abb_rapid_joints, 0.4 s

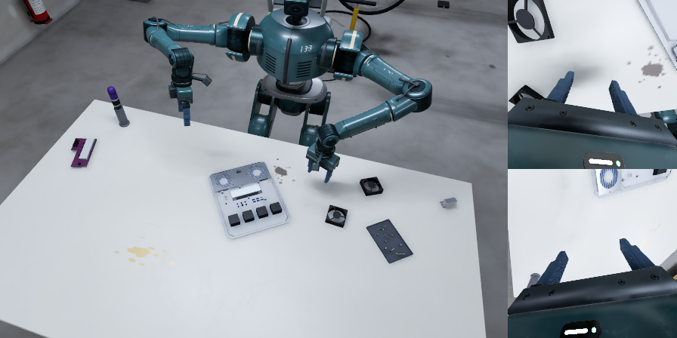R joints 111 68 -94 116 -86 91 102, 435 -299 268, 24 0 -97, 78 59 19, 94. L joints 104 48 -120 113 -89 69 39, 413 208 88, 0 -1 -100, -40 -91 0, 64. Torso joints 347. Base. Camera 1256 210 1136, -59 -18 -78, -29 96 0
T_ROB_R: MoveAbsJ [110.8,67.8,-93.6,115.7,-86.5,91.4,101.8], vmax, fine, tool0;
T_ROB_R: g_MoveTo 93.6;
T_ROB_L: MoveAbsJ [103.5,48.1,-119.5,113.3,-89.4,68.5,38.9], vmax, fine, tool0;
T_ROB_L: g_MoveTo 64.2;
Set_torso [347.4];
Set_base [0.0,0.0,0.0];

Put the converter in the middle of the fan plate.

T_ROB_L: MoveAbsJ [105.6,66.1,-121.6,113.9,-91.0,71.9,33.6], vmax, fine, tool0;
